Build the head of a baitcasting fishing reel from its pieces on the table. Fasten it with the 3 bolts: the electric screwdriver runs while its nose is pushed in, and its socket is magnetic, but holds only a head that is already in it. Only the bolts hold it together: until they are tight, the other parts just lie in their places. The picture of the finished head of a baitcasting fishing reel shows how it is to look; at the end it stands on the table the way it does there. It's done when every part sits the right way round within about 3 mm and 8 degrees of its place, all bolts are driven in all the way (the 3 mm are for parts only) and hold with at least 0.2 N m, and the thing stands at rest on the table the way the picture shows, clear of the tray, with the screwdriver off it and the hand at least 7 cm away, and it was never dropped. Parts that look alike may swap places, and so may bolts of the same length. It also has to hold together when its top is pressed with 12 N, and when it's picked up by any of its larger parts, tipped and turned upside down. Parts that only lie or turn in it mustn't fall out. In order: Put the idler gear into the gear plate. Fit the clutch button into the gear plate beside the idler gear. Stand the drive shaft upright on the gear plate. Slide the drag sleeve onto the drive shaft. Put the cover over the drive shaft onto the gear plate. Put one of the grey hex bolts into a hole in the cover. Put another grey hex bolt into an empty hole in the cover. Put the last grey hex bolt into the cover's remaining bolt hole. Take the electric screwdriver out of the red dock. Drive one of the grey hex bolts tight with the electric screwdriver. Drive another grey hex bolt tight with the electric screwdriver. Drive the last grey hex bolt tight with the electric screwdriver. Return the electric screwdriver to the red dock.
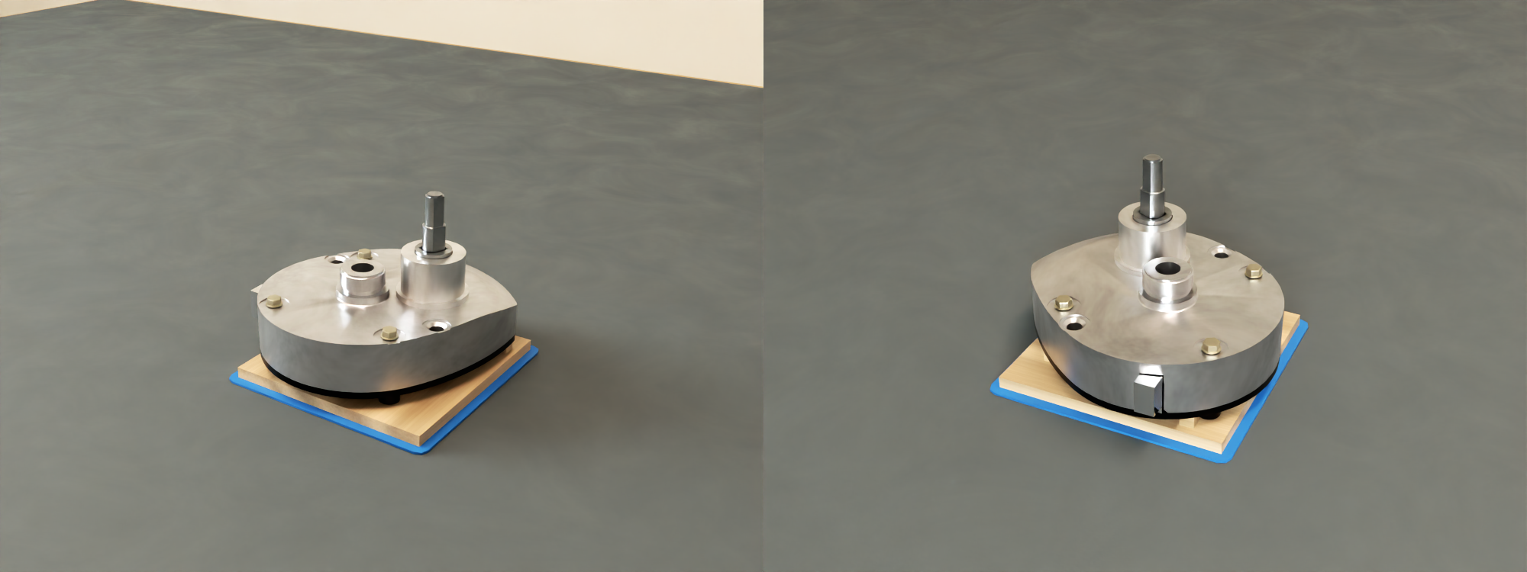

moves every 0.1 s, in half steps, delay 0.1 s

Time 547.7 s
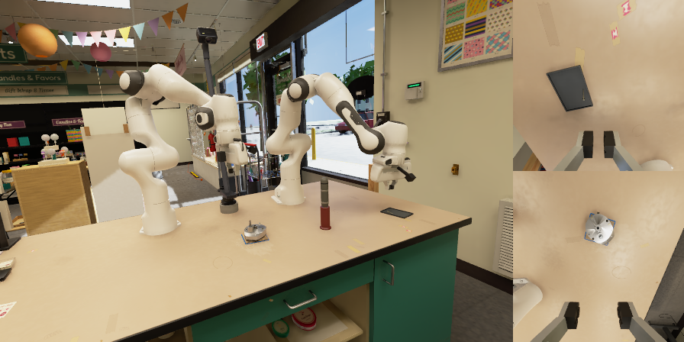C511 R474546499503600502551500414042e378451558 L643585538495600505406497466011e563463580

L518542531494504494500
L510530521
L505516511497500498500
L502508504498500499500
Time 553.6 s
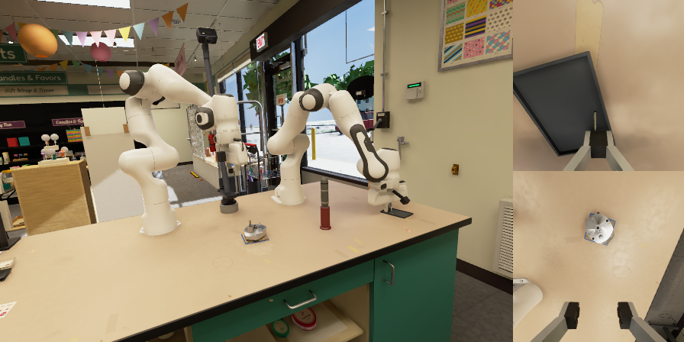C511 R474546499503600502551500414042e378451558 L646613548500600500405500468000e575476569

L509506504
L509506504
L510504507
L508502506
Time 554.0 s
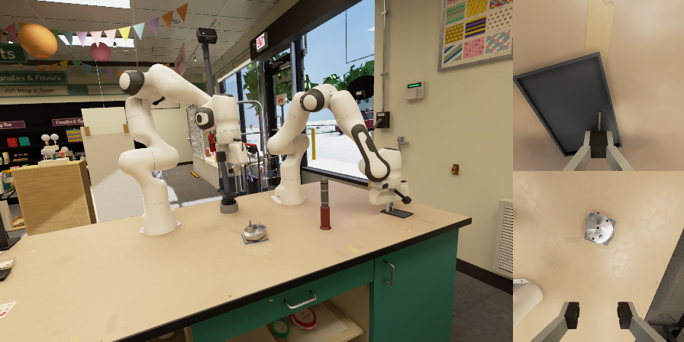C511 R474546499503600502551500414042e378451558 L649613548500600500405500468000e576476569

L507500504
L503496502
L502494501
hold
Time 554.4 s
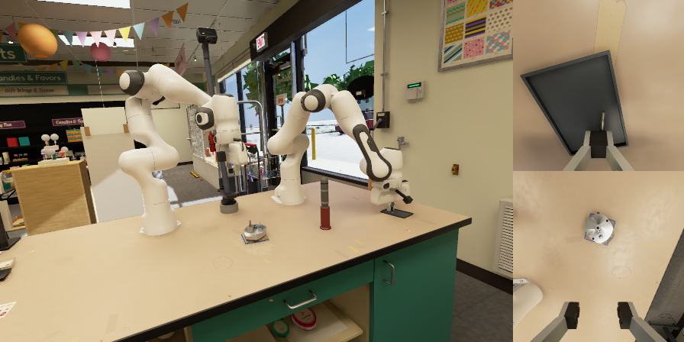C511 R474546499503600502551500414042e378451558 L650613549500600500405500468000e577476569

L498498499
hold
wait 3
L500494500
L500486500500500500514
